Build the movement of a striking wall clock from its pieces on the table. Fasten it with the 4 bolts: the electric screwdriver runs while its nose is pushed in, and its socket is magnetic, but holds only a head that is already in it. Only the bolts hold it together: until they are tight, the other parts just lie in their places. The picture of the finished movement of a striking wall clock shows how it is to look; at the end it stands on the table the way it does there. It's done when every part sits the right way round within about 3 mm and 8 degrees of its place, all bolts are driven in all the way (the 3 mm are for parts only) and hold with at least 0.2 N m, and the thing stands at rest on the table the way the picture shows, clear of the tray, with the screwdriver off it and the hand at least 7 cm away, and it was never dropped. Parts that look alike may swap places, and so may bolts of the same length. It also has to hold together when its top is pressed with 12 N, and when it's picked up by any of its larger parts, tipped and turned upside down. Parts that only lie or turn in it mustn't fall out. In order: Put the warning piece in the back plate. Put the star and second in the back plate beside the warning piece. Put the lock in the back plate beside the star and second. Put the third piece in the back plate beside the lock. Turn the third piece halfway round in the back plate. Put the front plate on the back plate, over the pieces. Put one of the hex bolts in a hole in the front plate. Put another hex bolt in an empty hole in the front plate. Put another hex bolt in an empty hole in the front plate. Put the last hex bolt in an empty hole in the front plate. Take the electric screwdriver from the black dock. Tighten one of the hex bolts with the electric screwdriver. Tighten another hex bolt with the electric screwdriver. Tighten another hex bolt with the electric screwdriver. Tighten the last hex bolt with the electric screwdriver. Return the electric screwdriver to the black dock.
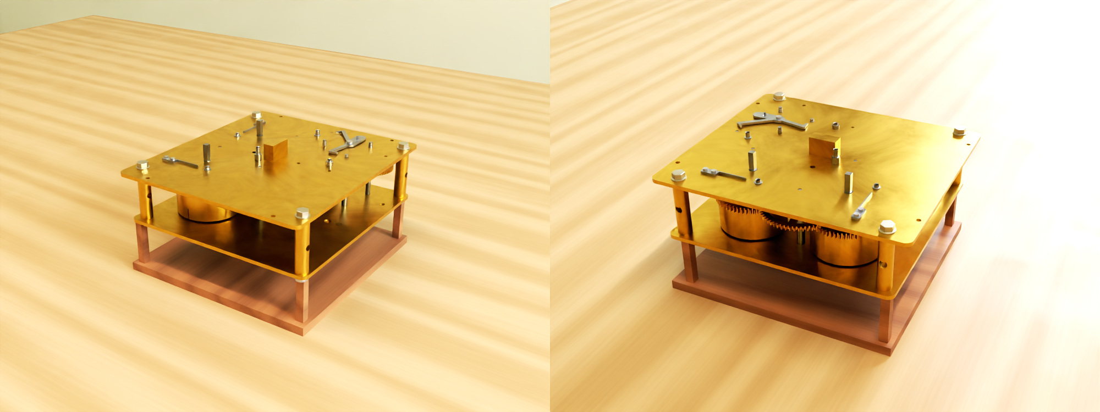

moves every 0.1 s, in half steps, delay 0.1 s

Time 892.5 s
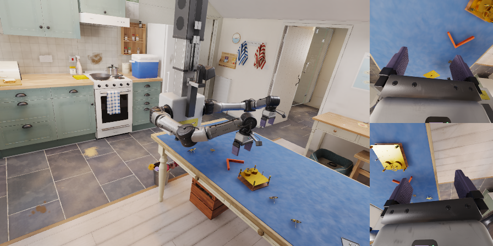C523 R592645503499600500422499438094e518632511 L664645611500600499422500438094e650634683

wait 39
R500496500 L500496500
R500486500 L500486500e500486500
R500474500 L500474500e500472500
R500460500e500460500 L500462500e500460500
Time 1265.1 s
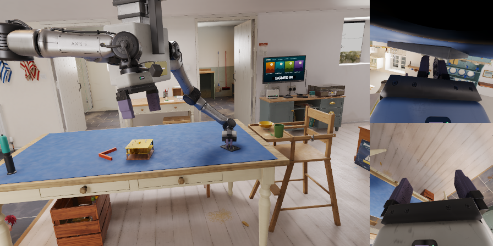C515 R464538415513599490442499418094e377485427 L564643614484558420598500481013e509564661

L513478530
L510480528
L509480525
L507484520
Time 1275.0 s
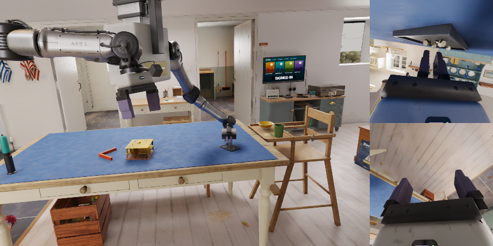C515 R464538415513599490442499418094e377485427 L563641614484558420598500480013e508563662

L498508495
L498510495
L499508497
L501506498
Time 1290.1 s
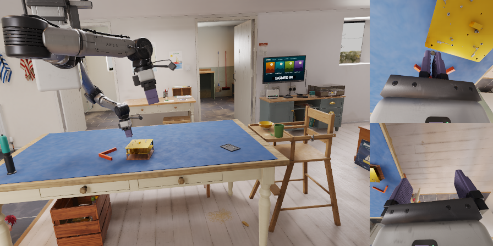C515 R465538469516599502519499402094e396485413 L402623628516599500505499400008e334557680

L499500502
hold
hold
hold
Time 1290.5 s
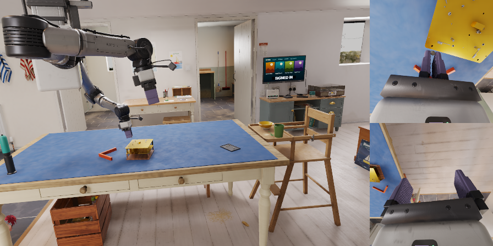C515 R465538469516599502519499402094e396485413 L401623628516599500505499400008e334557680

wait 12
L500506500499500502500
L500514500501498503500
L501516503
L499514502
L498510503
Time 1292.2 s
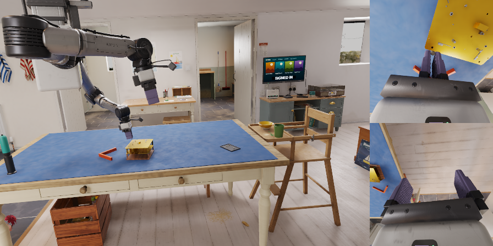C515 R465538469516599502519499402094e396485413 L401625629515599500506499400008e334557679

L499506502
L502504501
L502504501
L500504500
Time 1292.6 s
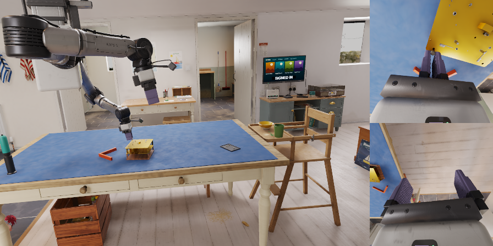C515 R465538469516599502519499402094e396485413 L401627629515599500506499400008e334558679

L500506500
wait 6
L503504499
L504504500
hold
hold
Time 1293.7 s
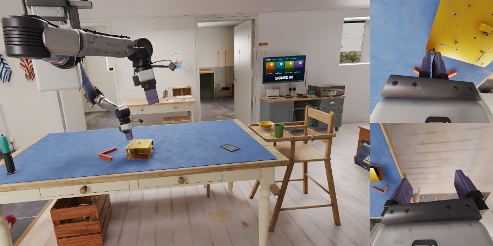C515 R465538469516599502519499402094e396485413 L402627629515599500506499400008e334558679

L503504499
L504504500
hold
L506506501
L506506501501500498500
L504506500499500493500
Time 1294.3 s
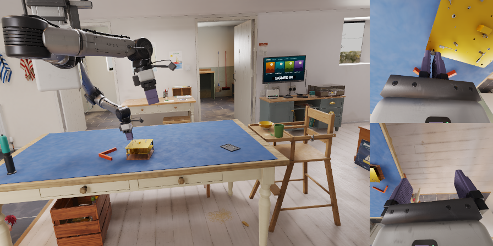C515 R465538469516599502519499402094e396485413 L402627629516599500505500400008e334558678

L501506498502500485500
L500508500502500480500
L500508500500500479500
L500508500499500481500
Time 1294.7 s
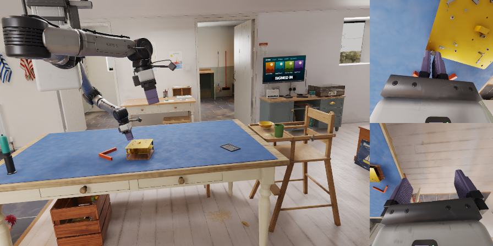C515 R465538469516599502519499402094e396484413 L402627629529596501505499400008e329558679

L500510500501500482500
L500510500501500487500
L500510500
hold
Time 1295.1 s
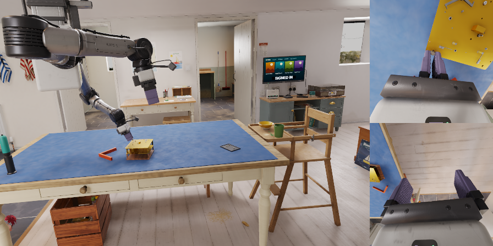C515 R465538469516599502519499402094e396484413 L402627629539592501505499400008e326558678

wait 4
L500508500
L499502502
L499498502502500505500
L498496503500498516500
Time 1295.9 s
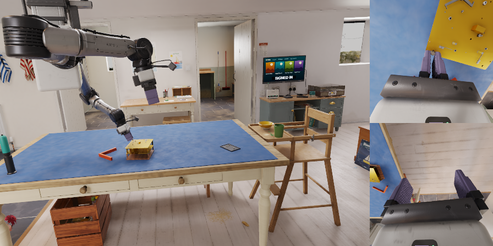C515 R465538469516599502519499402094e396485413 L402627629538593501505499400008e325558678

L499494502499498527500
L500496500499500531500
L499498497498500529500
L499502497499500518500
